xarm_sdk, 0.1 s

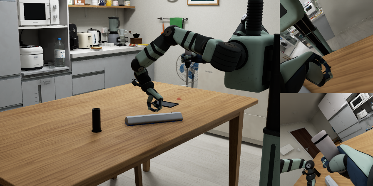R 458 -96 1085, 0 100 -4, 100 0 -1, 0, tips 13 43 99, 18 45 104, 4 34 99, -9 40 99. L 436 190 851, -4 27 -96, 94 32 5, 0, tips 15 -34 90, 16 -44 91, 6 -38 53, -9 -36 48. Base. Camera -546 1514 1326, 61 -76 -23, -78 -63 1
right.set_servo_cartesian([458.2, -96.2, 1085.1, -163.3, -87.5, 73.2])
right.set_gripper_position(0)
right.move_thumb(13.5, 42.7, 99.0)
right.move_index(17.6, 45.2, 103.9)
right.move_middle(4.2, 33.8, 99.4)
right.move_ring(-9.3, 39.5, 99.1)
left.set_servo_cartesian([436.0, 190.1, 851.3, 177.0, -15.9, 109.8])
left.set_gripper_position(0)
left.move_thumb(14.7, -33.5, 90.4)
left.move_index(16.3, -44.0, 91.5)
left.move_middle(5.7, -37.9, 53.2)
left.move_ring(-8.5, -35.8, 47.5)
base.move(0.0, 0.0, 0.0)

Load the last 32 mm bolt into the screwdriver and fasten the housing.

right.set_servo_cartesian([457.8, -97.6, 1085.6, -163.4, -87.4, 73.4])
right.move_thumb(19.3, 66.7, 83.0)
right.move_index(16.2, 21.4, 90.0)
right.move_middle(4.2, 35.7, 101.1)
right.move_ring(-9.1, 38.1, 98.8)
left.set_servo_cartesian([435.6, 188.9, 851.7, 177.0, -16.0, 109.8])
left.move_thumb(15.6, -37.3, 88.7)
left.move_index(16.9, -40.2, 89.2)
left.move_middle(5.7, -37.9, 53.1)
left.move_ring(-8.5, -35.1, 47.5)
base.move(-14.1, 26.1, 0.0)
